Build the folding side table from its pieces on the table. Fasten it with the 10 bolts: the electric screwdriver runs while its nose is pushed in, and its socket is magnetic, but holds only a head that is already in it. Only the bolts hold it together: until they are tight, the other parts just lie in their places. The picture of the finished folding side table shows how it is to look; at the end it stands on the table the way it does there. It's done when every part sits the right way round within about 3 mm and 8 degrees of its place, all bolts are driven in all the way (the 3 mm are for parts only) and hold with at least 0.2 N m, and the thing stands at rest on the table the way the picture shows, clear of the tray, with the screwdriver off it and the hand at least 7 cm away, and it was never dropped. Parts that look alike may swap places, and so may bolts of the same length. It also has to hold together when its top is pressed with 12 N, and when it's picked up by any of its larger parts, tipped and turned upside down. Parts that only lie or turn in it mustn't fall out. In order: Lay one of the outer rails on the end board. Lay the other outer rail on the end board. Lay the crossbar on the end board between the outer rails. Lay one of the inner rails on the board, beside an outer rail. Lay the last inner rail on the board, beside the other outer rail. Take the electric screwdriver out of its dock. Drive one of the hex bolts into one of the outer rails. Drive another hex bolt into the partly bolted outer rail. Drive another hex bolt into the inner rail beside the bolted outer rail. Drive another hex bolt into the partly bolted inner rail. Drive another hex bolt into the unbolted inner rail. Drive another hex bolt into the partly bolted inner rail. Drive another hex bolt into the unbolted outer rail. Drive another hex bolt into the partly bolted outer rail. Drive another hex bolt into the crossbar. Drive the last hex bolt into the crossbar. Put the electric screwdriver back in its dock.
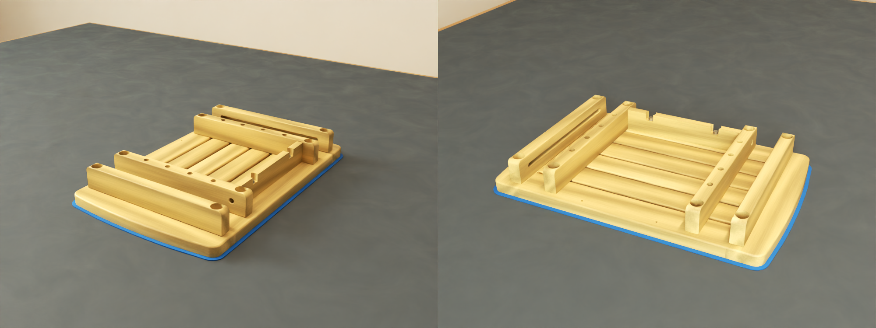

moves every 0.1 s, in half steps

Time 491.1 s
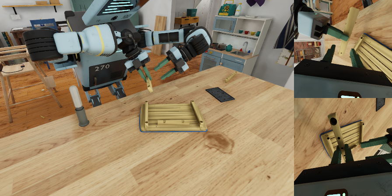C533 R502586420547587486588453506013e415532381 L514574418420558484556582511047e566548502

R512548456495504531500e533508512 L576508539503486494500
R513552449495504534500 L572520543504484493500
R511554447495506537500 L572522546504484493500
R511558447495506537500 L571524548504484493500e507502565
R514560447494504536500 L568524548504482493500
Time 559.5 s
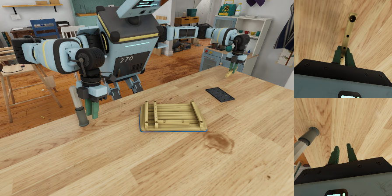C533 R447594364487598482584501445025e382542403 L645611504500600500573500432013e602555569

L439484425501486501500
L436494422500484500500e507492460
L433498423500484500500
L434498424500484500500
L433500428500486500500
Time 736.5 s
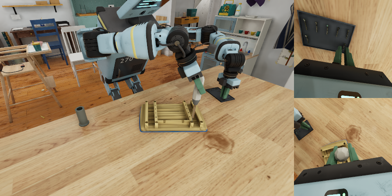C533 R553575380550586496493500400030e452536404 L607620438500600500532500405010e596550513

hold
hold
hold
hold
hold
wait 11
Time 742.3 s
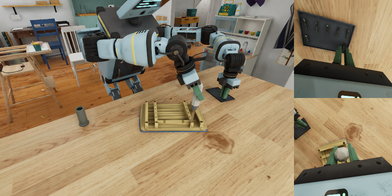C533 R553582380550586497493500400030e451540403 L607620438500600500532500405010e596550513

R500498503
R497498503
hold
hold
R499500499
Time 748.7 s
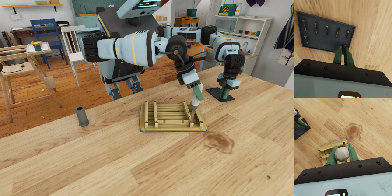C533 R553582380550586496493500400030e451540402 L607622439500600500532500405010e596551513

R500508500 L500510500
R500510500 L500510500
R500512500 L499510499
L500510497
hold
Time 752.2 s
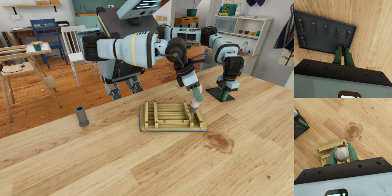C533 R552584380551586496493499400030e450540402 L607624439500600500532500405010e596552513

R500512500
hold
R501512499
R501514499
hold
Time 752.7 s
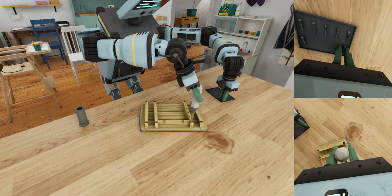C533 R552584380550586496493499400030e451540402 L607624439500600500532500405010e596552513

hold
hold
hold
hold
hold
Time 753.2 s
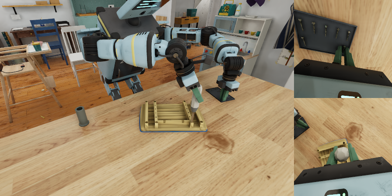C533 R552584380550586496493499400030e451540402 L607624439500600500532500405010e596552513

hold
hold
hold
hold
hold
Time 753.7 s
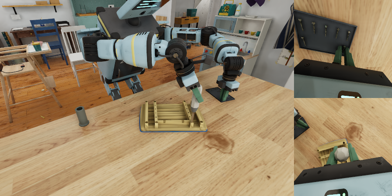C533 R552584380551586496493499400030e451540402 L607624439500600500532500405010e596552513

hold
hold
hold
hold
hold
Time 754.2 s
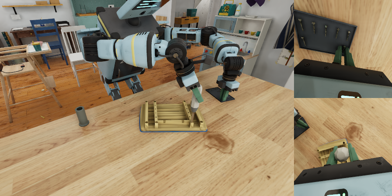C533 R552584380551586496493499400030e451540402 L607624439500600500532500405010e596552513

hold
hold
hold
hold
hold
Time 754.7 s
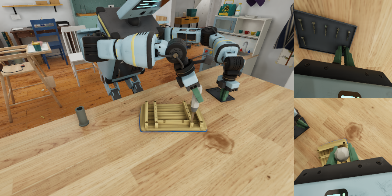C533 R552584380551586496493500400030e450540402 L607624439500600500532500405010e596552513

hold
hold
hold
hold
hold
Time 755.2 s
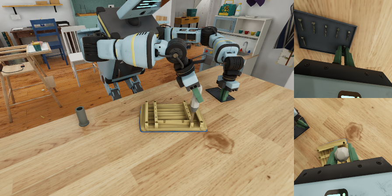C533 R552584380551586496493500400030e450540402 L607624439500600500532500405010e596552513

hold
hold
hold
hold
hold
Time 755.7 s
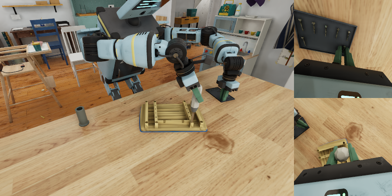C533 R553584380550586496493499400030e451540402 L607624439500600500532500405010e596552513

hold
hold
hold
hold
hold
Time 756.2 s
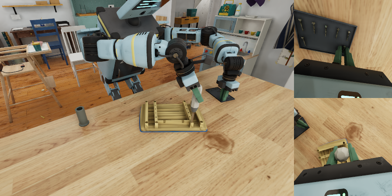C533 R552584380551586496493499400030e450540402 L607624439500600500532500405010e596552513

hold
hold
hold
hold
hold
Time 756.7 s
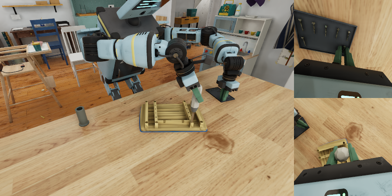C533 R552584380551586496493499400030e451540402 L607624439500600500532500405010e596552513

hold
hold
hold
hold
hold
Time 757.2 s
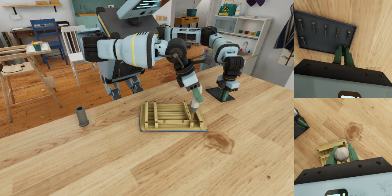C533 R552584380551586496493499400030e450540402 L607624439500600500532500405010e596552513

hold
hold
hold
L501502499500500500490
hold
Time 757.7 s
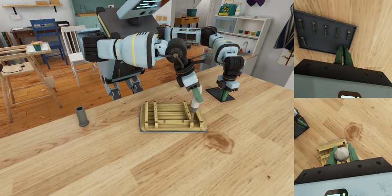C533 R552584380551586496493499400030e451540402 L607624439500600500532500405002e596552513

hold
hold
hold
hold
L500496500
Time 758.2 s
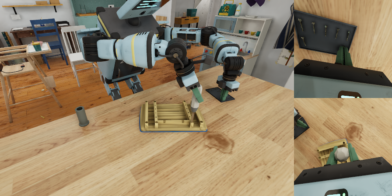C533 R552584380551586496493499400030e451540402 L607624439500600500532500405002e596552513

L500486500
L500472497500500497500
L496458496498502493500
L490456493500508486500
L484470491498512476500
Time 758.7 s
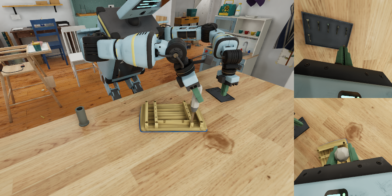C533 R553584380550586496493499400030e451540402 L606615438509600499528497404002e596547514

L478484488498514470500
L480486486496514469500
L480486486496514469500
L478488485498514468500
R500510500 L478488485498516468500
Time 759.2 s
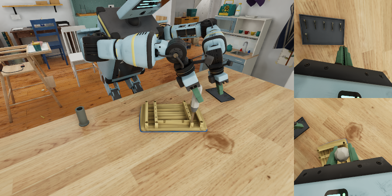C533 R553584380550586496493499400030e451540402 L600611434538592493512487402002e594541512

R500506500 L480486484495516468500
R501496499 L478486485495514468500
R501486499 L478486485498514468500
R500468500 L477484484498514468500
R500436503 L476484485496514469500e474480470
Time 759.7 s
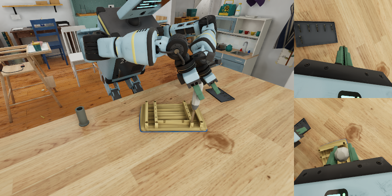C533 R553579380550586496493500400030e451539403 L594607430562576483493483402002e589536505

R506424517 L476484485496514469500
R522428540 L476484485498516468500
R538438561 L476484485496516469500
R547446572 L476482485495514468500
R550452575e545466540 L473482485495514468500
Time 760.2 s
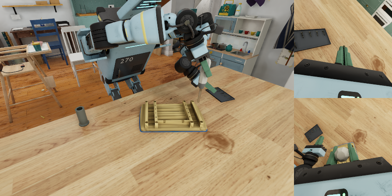C533 R561562394550586496493500400030e458530409 L587603425579553470474484405002e581532497

R549450574 L471482487498514468500
R547448572 L473484485498514468500
R546450571 L471484484496514469500
R546454568 L471484484496514469500
R540470563 L473482485496516466500
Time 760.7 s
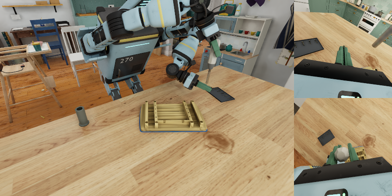C533 R574549414550587497493500400030e472523423 L579598421586526457457492410002e572532488

R528492549e525490535 L474484487496514469500
R513514524 L477486489497512475500
R503524506 L481488491498510479500
R499520499 L486492492500506486500
R499512499 L493496496498502493500
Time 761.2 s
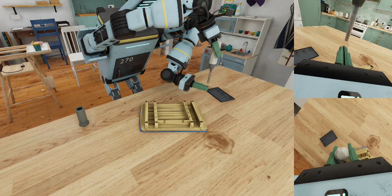C533 R577553419550586496493500400030e475523426 L574595418585508449448500414002e564532482

L497498500
hold
hold
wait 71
R501502501
R501508501
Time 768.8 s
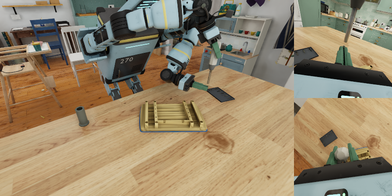C533 R577554419550586496493500400030e475524426 L574594419585507449449500414002e564532482

R501510501
R500508500
R499506501
R500506500
R500504500
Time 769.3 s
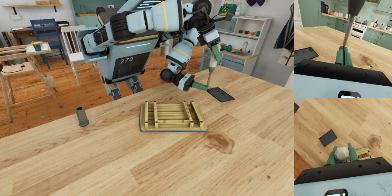C533 R577557419550586496493500400030e475525425 L574594419585507449449500414002e564532482

R500502500
R500500500
hold
hold
L500498500
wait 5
R500504500
R499510499
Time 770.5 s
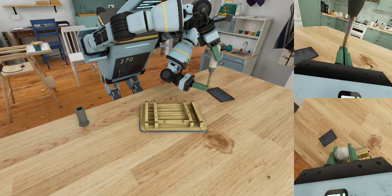C533 R578557419550586496493500400030e475525425 L574595419585508449449500414002e564532482

R499514499
R499518499
R499516501
R500512500
R500504500
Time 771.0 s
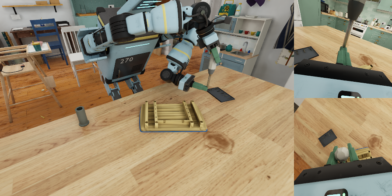C533 R577559419551586496493500400030e474526424 L574595419585509449448500414000e564533482

R500496500
R500494503
R499498501
hold
hold
hold
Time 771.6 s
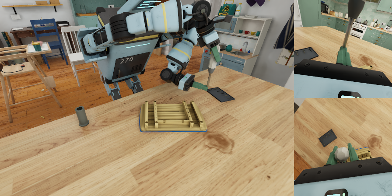C533 R577558419550586496493500400030e474526424 L574594418585508449448500414000e564532482

hold
hold
hold
hold
hold
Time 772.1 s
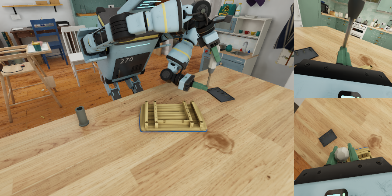C533 R577558419550586497493500400030e474526424 L574594418585508449449500414000e564532482

hold
hold
hold
hold
hold
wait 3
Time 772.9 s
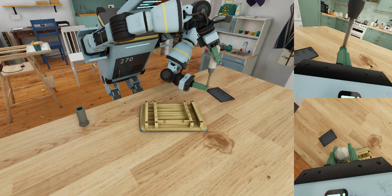C533 R577558419550586497493500400030e474526424 L574594418585508449448500414000e564532482

hold
hold
hold
hold
hold
hold
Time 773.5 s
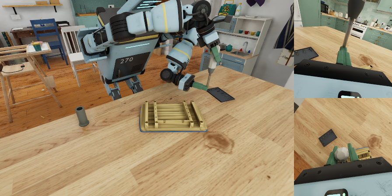C533 R577558419550586496493500400030e474526424 L574594418585508449449500414000e564532482

R500500500
hold
hold
hold
hold
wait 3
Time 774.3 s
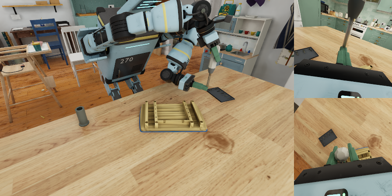C533 R577558419550586496493500400030e474526424 L574594418586508449449500414000e564532482

hold
hold
hold
hold
hold
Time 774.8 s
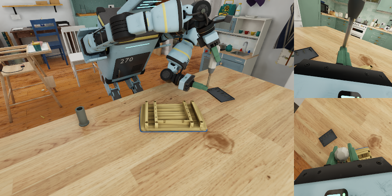C533 R577558419550586496493500400030e474526424 L574594418585508449448500414000e564532482

hold
hold
hold
hold
hold
hold
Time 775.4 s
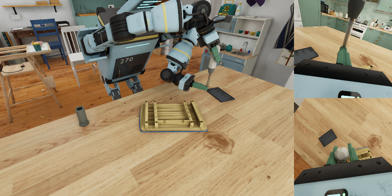C533 R577558419550586496493500400030e474526424 L574594418585508449449500414000e564532482

hold
hold
hold
hold
hold
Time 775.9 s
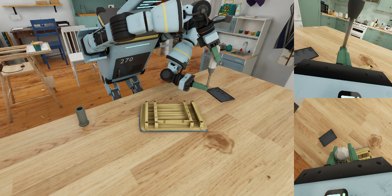C533 R577558419550586496493500400030e474526424 L574594418585508449449500414000e564532482

hold
hold
hold
L500498500500502500514
L500500500500502500510
R500498500
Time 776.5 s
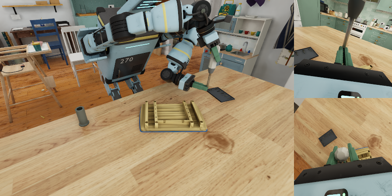C533 R577558419550587496493499400030e474526424 L574594419585508448448500415011e564532482

hold
hold
R500496500 L493500504
L485498510
L478498520501498501500
